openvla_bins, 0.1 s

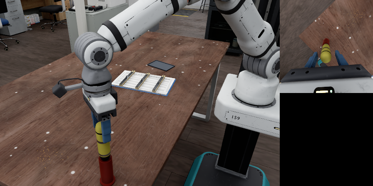R -102 100 627, 0 86 51, -49 -44 75, 59. Base. Camera 603, 0 -86 -51

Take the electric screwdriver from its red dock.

127 135 132 128 128 128 137 128 128 128
